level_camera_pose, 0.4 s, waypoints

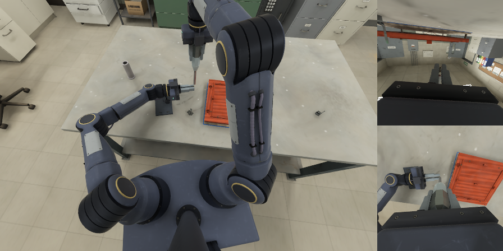R 32 407 534, 0 100 0, 99 0 14, 34. L 19 595 532, 99 0 14, -14 0 99, 6. Base. Camera 689, 0 89 45, 100 0 0
R508602383500600500599500514034 L505649383599500514486500599006 B500500500

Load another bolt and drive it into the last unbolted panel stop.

R512600384499600500599501514001 L505649383599500514486500599004
